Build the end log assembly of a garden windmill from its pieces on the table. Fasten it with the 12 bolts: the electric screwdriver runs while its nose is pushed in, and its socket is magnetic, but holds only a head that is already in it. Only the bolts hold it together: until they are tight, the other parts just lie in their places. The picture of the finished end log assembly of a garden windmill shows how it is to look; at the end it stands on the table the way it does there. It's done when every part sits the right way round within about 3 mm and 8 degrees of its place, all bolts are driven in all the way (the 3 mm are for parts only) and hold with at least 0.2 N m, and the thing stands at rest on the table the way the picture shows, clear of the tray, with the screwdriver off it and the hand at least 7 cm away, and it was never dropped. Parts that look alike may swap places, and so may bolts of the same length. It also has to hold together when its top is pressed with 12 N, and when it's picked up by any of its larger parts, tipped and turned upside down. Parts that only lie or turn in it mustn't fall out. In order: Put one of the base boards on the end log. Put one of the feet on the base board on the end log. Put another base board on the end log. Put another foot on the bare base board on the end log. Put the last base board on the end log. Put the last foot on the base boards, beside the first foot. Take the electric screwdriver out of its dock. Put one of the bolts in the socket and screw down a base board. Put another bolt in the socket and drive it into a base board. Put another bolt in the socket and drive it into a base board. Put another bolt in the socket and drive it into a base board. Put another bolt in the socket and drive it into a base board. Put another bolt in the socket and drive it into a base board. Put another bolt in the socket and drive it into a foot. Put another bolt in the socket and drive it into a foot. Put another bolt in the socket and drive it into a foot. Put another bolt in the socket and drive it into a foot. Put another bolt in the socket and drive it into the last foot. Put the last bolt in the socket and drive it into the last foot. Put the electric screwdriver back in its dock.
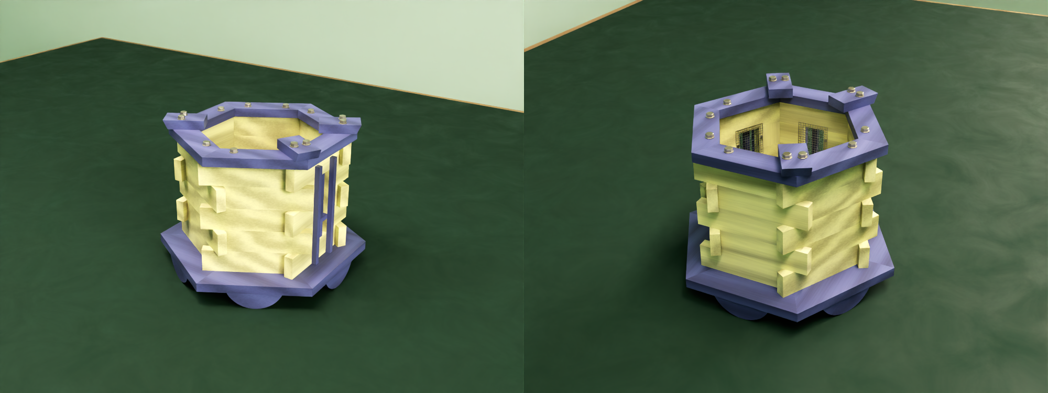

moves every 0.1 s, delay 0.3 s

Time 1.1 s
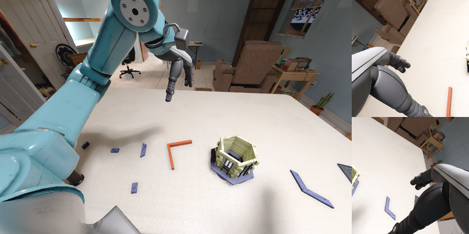C539 R592535274500600500557500582096t515488623i521606624m504606625e620529212 L504541334500600500444500417096t515512623i521394624m504394625e436537335 E534539

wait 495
E499500
E486506
E459519
E426534
E402545
E395548
E408541
E439528
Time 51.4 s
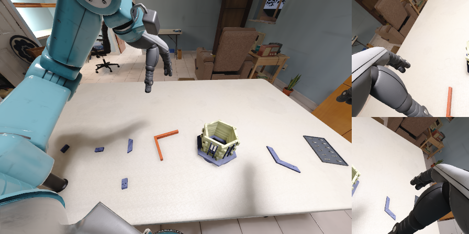C544 R583535286500600500544500590096t515488623i521606624m504606625e620529229 L487541332500600500456500410096t515512623i521394624m504394625e420537323 E523545

hold
hold
hold
hold
hold
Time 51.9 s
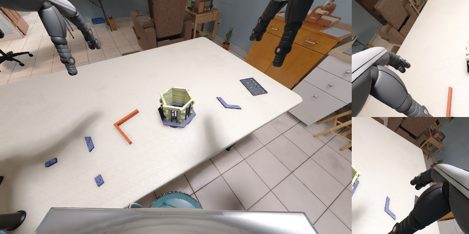C555 R548531319500600500502500600096t515488623i521606624m504606625e606524283 L442536321500600500498500400096t515512623i521394624m504394625e385532284 E500555

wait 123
R500495499 L500495499
R500487498e499488497 L500487498e501488497
R500479498501500500500e498481494 L500479498501500500500e502481494
R500476498e498479493 L500476499e502479493
R500480500500500500500 L500480500e503482495
R500488503 L500488503499500500500
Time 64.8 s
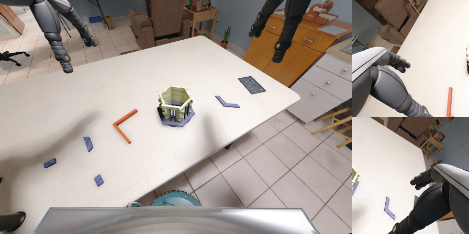C556 R547527319500600500501500600096t515488623i521606624m504606625e605519283 L441532320500600500499500400096t515512623i521394624m504394625e385527281 E500555

R500497503499500500500 L500496503
hold
hold
L500499499
hold
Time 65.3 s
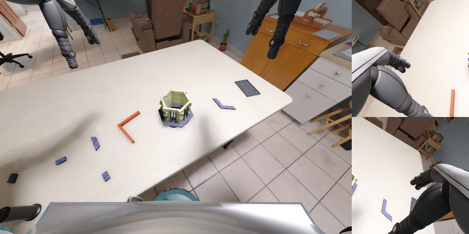C554 R548530327500600500500500600096t515488623i521606624m504606625e606524290 L442535327500600500500500400096t515512623i521394624m504394625e388532287 E500555

hold
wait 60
B500501503
B499503512
B498505526
B498508540
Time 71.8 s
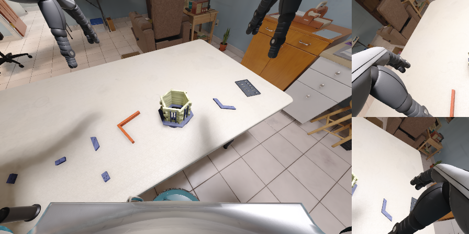C554 R548529327500600500500500600096t515488623i521606624m504606625e606524290 L442535326500600500500500400096t515512623i521394624m504394625e388532286 E500555

B497511552
B496512561
B496513567
B496514570
B495514570
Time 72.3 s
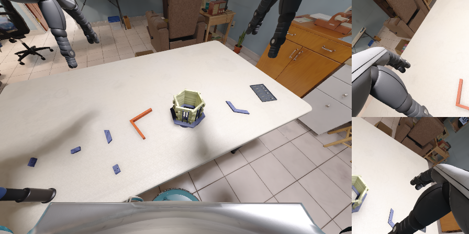C555 R546530327500600500498500600096t515488623i521606624m504606625e604524291 L440535325500600500502500400096t515512623i521394624m504394625e385532283 E500555

B495514567
B496512561
B497510551
B498508539
B499505526
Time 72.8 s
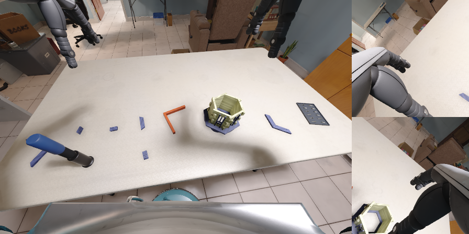C555 R542531328500600500496500600096t515488623i521606624m504606625e598525295 L436536323500600500504500400096t515512623i521394624m504394625e381533278 E500555

B499502512
hold
hold
hold
hold
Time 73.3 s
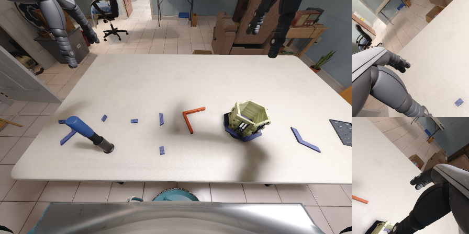C556 R547533324500600500499500600096t515488623i521606624m504606625e605528287 L441539323501600500501500400096t515512623i521394624m504394625e387536282 E500555

hold
hold
hold
hold
hold
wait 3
